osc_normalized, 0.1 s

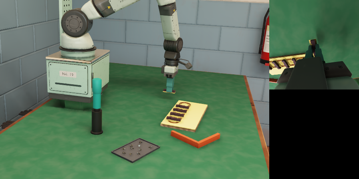R 393 181 59, 0 0 -100, 10 100 0, 13. Camera 577 -1385 552, -21 93 -31, 97 24 4

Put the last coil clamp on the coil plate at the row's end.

[0.105, -0.090, -0.014, 0.001, -0.005, -0.005, 0.82]
